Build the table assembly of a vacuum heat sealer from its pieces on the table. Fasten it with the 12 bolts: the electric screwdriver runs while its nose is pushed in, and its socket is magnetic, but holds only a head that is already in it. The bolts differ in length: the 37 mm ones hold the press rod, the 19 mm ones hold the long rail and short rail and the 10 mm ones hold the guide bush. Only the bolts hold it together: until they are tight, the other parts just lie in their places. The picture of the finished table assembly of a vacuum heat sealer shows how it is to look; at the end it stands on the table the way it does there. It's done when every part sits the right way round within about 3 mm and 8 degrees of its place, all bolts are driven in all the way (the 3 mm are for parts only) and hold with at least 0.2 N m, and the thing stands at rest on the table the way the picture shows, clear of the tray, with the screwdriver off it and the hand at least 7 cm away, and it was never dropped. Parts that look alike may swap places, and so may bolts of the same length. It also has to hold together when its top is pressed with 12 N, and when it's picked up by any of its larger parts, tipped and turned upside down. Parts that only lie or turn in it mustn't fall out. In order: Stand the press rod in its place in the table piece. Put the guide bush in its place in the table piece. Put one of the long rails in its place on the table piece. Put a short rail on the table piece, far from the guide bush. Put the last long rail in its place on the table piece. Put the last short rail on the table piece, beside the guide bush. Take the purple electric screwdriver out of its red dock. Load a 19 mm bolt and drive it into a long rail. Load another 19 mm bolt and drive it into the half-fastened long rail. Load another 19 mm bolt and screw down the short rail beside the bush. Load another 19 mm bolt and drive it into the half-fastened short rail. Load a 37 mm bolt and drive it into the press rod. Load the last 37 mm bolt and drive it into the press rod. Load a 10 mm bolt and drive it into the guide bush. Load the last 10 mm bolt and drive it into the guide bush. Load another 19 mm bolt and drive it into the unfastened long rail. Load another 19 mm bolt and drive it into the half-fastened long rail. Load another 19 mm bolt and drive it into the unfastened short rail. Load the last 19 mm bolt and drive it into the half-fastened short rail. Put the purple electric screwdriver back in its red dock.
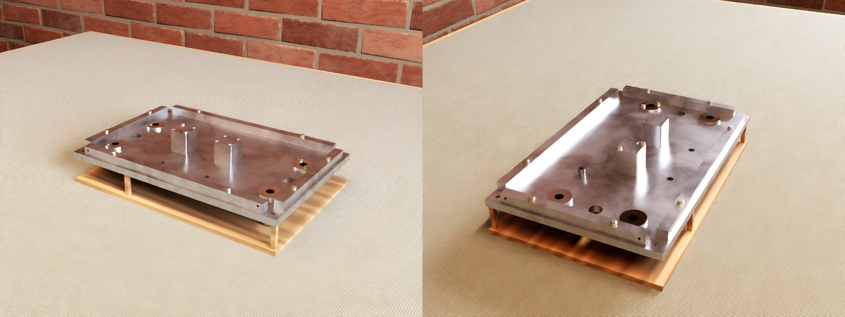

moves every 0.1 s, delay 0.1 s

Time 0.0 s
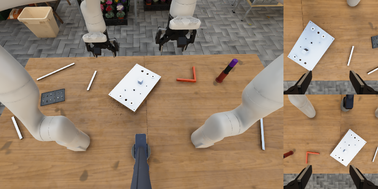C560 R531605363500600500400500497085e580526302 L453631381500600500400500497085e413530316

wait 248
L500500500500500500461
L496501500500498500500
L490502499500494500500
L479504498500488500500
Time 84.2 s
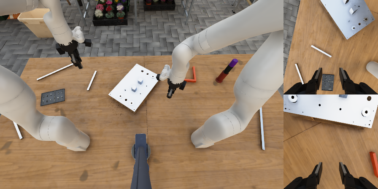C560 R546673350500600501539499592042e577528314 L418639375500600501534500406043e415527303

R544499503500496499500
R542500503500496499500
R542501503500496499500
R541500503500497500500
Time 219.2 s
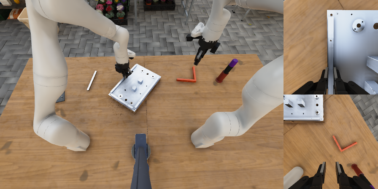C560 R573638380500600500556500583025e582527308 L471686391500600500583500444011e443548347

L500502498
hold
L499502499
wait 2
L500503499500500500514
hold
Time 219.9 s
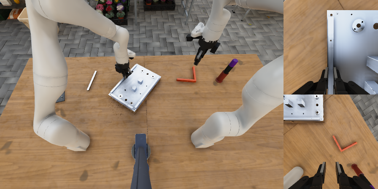C560 R573638380500600500556500583025e582527308 L471686391500600500583500444011e443548347

hold
hold
hold
L500498500
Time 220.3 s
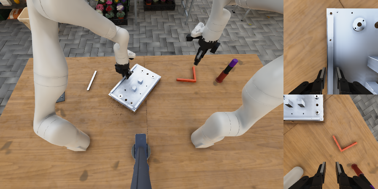C560 R573638380500600500556500583025e582527308 L471687390500600500583500444025e443548347

hold
hold
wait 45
L500497500
L500493500
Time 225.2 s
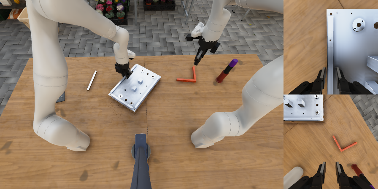C560 R573638380500600500556500583025e582527308 L471687390500600500583500444025e443548346

L499486501
L498480500
L494477499500498500500
L487481498500496500500
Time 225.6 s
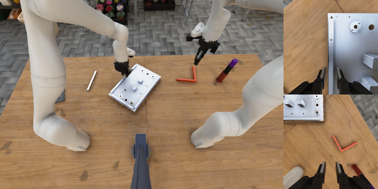C560 R573638380500600500556500583025e582527308 L471680390500600500583500445025e440544342

L477490498500493500507
L467503497499491500500
L460512497499489500500
L455517496500488500500
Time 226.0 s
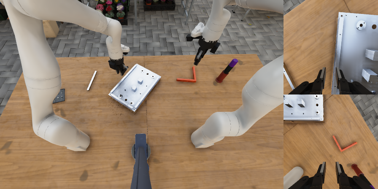C560 R573638380500600500556500583025e582527308 L460678389500600500589500454033e434542341

L456518496500488500500
L457519496500487501500
L459518496500488501500
L463515496500489500500
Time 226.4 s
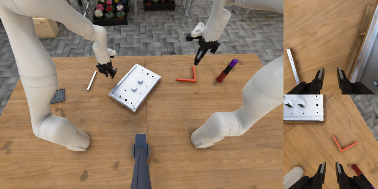C560 R573638380500600500556500583025e582527308 L441686387499600500596500471032e428543343

L469512497500491500500
L479509497500494500500
L488505498
hold
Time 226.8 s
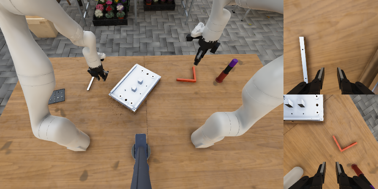C560 R573638380500600500556500583025e582527308 L430690386500600500598500482032e423544346

L499500500
hold
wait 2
L500500500500499500500
hold
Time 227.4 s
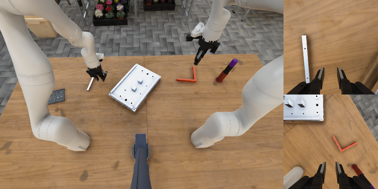C560 R573638380500600500556500583025e582527308 L429691386500600500598500482032e423544346

hold
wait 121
L499500501
L496501502
L490502503
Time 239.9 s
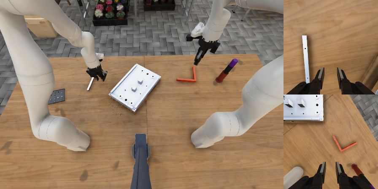C560 R573638380500600500556500583025e582527308 L429691386500600500599500483032e423544346

L481503505
L474503508
L470505508
L472508507
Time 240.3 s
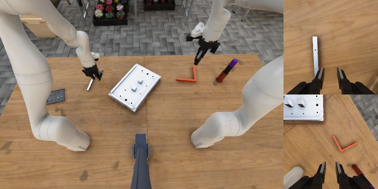C560 R573638380500600500556500583025e582527308 L419692389500600500598500483032e417545348

L478510505
L486511503
L493511502
L497510500
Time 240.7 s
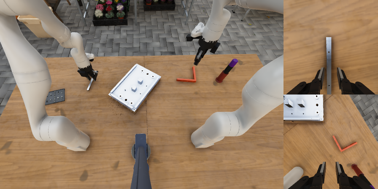C560 R573638380500600500556500583025e582527308 L412697390500600499599500483032e412548353

L500505501
hold
hold
L500500500501500500468
hold
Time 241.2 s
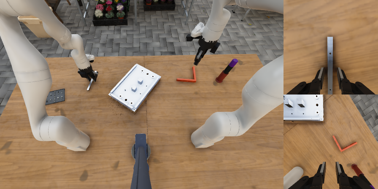C560 R573638380500600500556500583025e582527308 L412698391500600500599500483032e412549353

hold
hold
hold
hold
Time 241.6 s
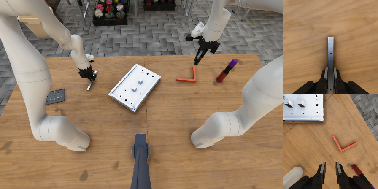C560 R573638380500600500556500583025e582527308 L412698391500600500599500483010e412549353

hold
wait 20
R503500501500501500524 L500497500
R508500502500504500500 L500493500
R519501504500508500500 L501485501500499500500
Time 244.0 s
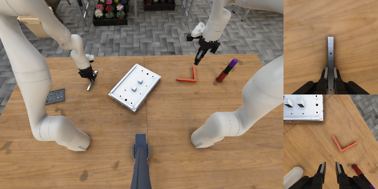C560 R574638380500600500558500581030e582527309 L412697391500600501599500483010e412548352

R530501506500513500500 L504477501499498500500
R541501508500518500500 L512470503500496500500
R549500511500521500500 L522468504499493501500
R553500513500522500500 L533470505500489501500
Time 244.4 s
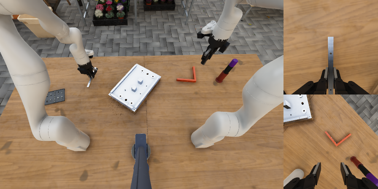C560 R590639384500600500576500565049e584527312 L417686392500600500599500489010e416543345

R554500513500523500500 L543473506500486500500
R554501512500523500500 L548475506500484500500
R554501512500522500500 L549475507499484500500
R552502512500522499500 L548476506499484500500
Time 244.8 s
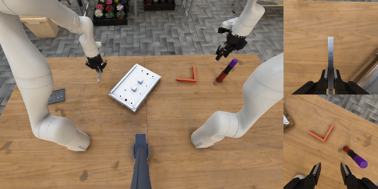C560 R613639389500600500593501537049e589530320 L436674394500600500599500512010e428540338

R551502512500522499500 L548477506500484500500
R545502510500519500500 L549479507500484500500
R538501508501516500500 L548483508500484500500
R526500506501511500500 L548490507499484500500
